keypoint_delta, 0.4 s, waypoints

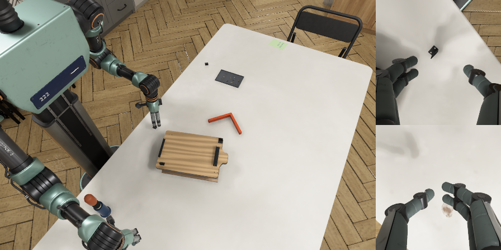R -258 942 140, 0 99 11, 85 -6 52, 12, tips 0 -15 146, 12 14 146, -12 14 147. L -218 1028 736, -4 100 -6, -19 5 98, 75, tips 0 51 146, 12 -42 147, -12 -42 147. Base. Camera 1088, -4 83 56, 100 5 0

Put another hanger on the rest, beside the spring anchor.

R500500500497501497504500502t500500500i500500500m500501500 L495498491497499462499501526t500485500i500519500m500519500 B500500500
